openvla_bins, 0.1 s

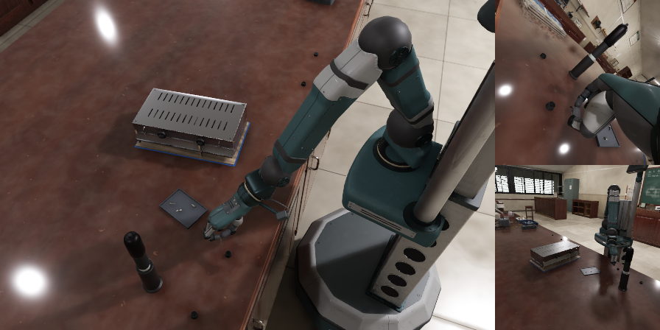R -73 185 1029, -23 68 70, -88 17 -45, 0, tips 18 36 106, 19 54 107, 6 43 70. Base. Camera 944, -1 -63 -78

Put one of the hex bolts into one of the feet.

129 128 127 138 117 124 0 128 128 128 128 128 128 128 128 128 128 128 128
